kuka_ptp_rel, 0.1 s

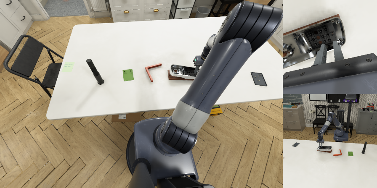R joints 34 44 80 -3 55 -25, 463 -287 70, -1 -4 -100, -13 -99 4, 20. Torso joints 430. Base. Camera 5 146 676, 46 -4 -88, -10 -100 0

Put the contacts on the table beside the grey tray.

PTP_REL {A1 -0.16, A2 -0.84, A3 -0.38, A4 0.03, A5 1.23, A6 0.10}
